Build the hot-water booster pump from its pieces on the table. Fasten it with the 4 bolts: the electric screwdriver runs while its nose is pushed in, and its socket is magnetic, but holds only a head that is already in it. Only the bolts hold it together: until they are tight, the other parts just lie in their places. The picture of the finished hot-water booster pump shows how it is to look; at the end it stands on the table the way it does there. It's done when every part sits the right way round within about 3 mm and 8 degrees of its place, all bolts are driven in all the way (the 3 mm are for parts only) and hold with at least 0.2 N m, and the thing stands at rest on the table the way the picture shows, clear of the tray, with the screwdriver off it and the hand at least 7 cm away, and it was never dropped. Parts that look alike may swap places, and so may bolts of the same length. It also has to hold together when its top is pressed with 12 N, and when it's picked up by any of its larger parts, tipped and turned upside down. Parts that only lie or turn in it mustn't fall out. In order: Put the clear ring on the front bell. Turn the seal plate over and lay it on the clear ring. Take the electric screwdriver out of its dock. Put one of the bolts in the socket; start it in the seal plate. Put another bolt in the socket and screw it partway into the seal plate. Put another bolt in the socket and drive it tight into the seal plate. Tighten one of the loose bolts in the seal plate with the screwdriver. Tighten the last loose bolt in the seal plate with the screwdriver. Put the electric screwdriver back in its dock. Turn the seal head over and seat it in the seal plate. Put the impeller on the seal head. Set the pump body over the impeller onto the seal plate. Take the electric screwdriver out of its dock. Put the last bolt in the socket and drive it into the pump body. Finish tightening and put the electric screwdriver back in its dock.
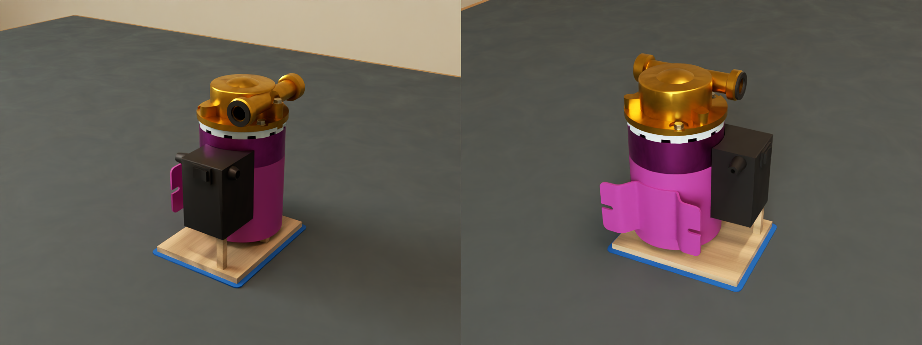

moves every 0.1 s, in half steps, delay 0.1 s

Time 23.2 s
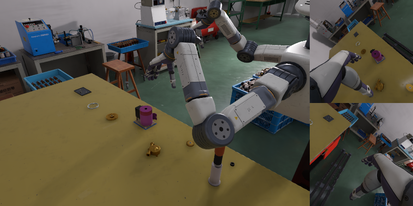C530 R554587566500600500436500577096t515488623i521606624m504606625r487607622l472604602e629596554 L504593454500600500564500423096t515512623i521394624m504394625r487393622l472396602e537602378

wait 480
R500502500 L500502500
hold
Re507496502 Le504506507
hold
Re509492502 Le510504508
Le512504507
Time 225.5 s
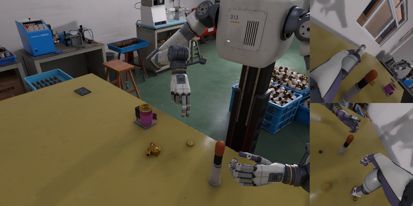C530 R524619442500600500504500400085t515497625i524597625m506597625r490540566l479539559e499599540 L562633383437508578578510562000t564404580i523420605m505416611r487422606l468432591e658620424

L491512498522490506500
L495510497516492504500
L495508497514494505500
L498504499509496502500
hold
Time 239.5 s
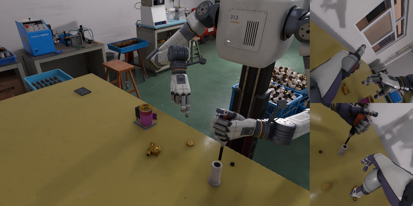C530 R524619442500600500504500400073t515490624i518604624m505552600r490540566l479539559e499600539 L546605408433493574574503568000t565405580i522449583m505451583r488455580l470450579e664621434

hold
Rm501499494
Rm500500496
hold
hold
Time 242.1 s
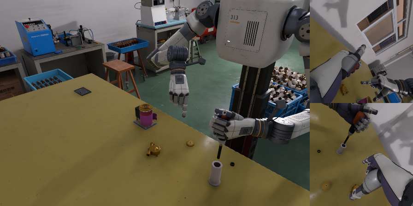C530 R522619443500600500500500400070t515488623i515603625m506544574r490540566l479539559e499600541 L544603407432490573573499568000t565405580i522449583m505451582r488455580l470450579e664621433

R463508516498522501500 L456474483533494493500
R460510519500526500500 L454472484535494492500
R456510520500528500500 L453476482538496494500
R454512521498528501500 L453482482540496493500
R454510521499528502500 L456494483538494494500
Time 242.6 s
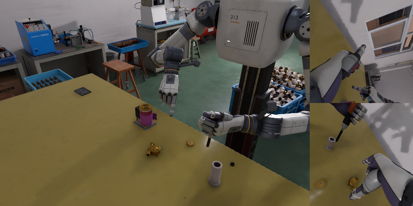C530 R512621447500600499479499402070t515488623i515603625m506544574r490540566l479539559e500599548 L533596403428472564570473566000t565405580i522449583m505451582r488455580l470450579e657621426

R454510521501528502500 L456504485537494492500r500501497
R454510521500528500500 L455520486540494493500
R456510520498526501500 L455532486540494493500
R460508519498524501500 L455544487537494492500
R460506519501524502500 L455552487537494492500
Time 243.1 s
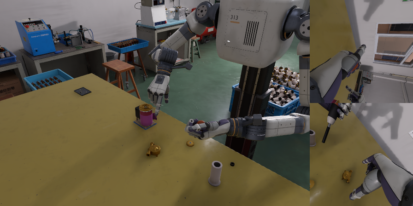C530 R500624453499600498454498411070t515488623i515603625m506544574r490540566l479539559e502598556 L520601398423455546564446554000t565405580i522449583m505451582r488455580l470450579e646623425

R465504516501522502500 L457554487536496494500r500501496
R471504514500518500500 L461554488531496493500
R474506511498516501500 L470544488526496495500
R478506510498514501500 L475536492523496494500i500501496e482498495
R484506509500510500500 L482528495517498495500e491494482
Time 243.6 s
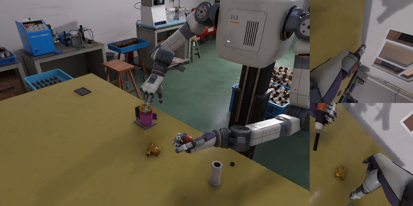C530 R492625456498600498441497419070t515488623i515603625m506544574r490540566l479539559e503598558 L511612395420448532561432541000t565405580i522449583m505451582r488456580l470450579e638624428

R488504508500508500500 L486520495513498496500e496494478
R493502504 L491512496
hold
L500500500501500498500
hold
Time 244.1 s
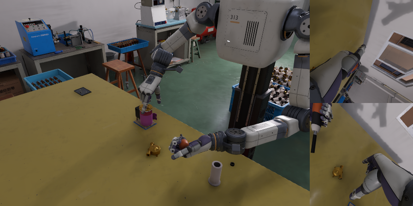C530 R490626457498600498437497422070t515488623i515603625m506544574r490540566l479539559e503598559 L508616394419448527559427536000t565405580i522449583m505452582r488456579l470450579e636624426

R500500500
hold
hold
B500498500
B500493500
L498498501502500499500 B500487500
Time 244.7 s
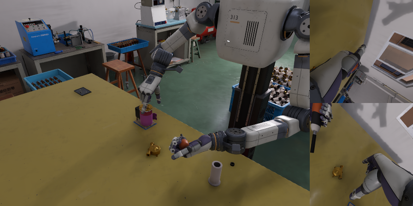C530 R490626458498600498437497422070t515488623i515603625m506544574r490540566l479539559e503598560 L508616394419448526558427536000t565405580i522449583m505452582r488456579l470450579e636624426

B500480500
Lm500501496 B500474500
B500468500
L499500502 B500463500
B500457500
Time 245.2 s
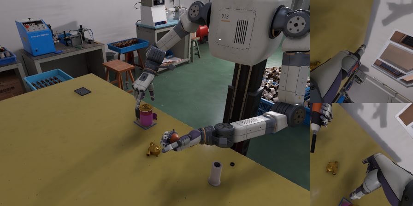C530 R482626467498600498437497422070t515488623i515603625m506544574r490540566l479539559e496598567 L499616403419448526559427535000t565405580i522449583m505452582r488456579l470450579e629624433

B500452500
R499500502 B500447500
B500443500
B500440500
B500436499
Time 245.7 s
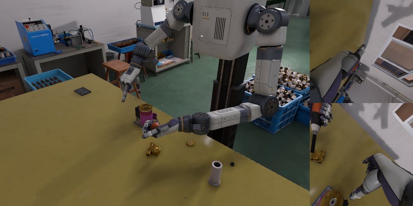C530 R464626486498600498437497422070t515488623i515603625m506544574r490540566l479539559e479598586 L482616422419448526558427535000t565405580i522449583m505452582r488456579l470450579e612624452

B500431499
B500428500
B500426500
B500424500
B500424500
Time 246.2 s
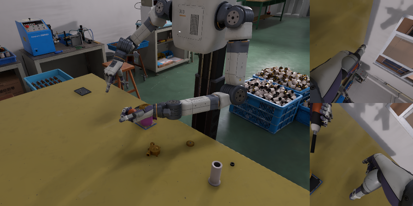C530 R436626516498600498437497422070t515488623i515603625m506544574r490540566l479539559e450598617 L454616452419448526559427535000t565405580i522449583m505452582r488456579l470450579e583624484

B500422500
B499422500
B499422500
B500423500
B501424499
